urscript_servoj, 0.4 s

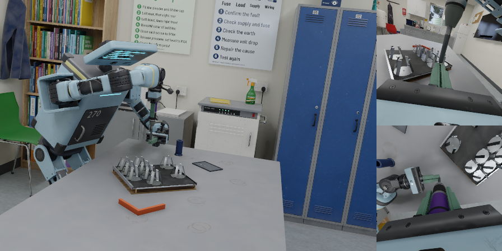R joints 136 -1 -85 95 -73 93 77, 379 91 270, 0 1 -100, 33 -94 -1, 33. L joints 28 52 -30 125 -50 31 -87, 375 101 122, 24 -97 0, -97 -24 0, 2. Torso joints 383. Base. Camera 1483 -1687 649, -44 88 -20, 88 47 11
servoj([2.3672, -0.0120, -1.4903, 1.6546, -1.2680, 1.6185, 1.3458]) # right
rq_move(178) # right
servoj([0.4929, 0.9057, -0.5275, 2.1805, -0.8668, 0.5356, -1.5247]) # left
rq_move(251) # left
set_torso([0.383])
set_base([0.000, 0.000, 0.0000])

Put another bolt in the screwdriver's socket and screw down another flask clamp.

servoj([2.3599, -0.0198, -1.4844, 1.6490, -1.2758, 1.6215, 1.2764]) # right
rq_move(255) # right
servoj([0.4921, 0.9055, -0.5273, 2.1801, -0.8667, 0.5357, -1.5255]) # left
rq_move(255) # left
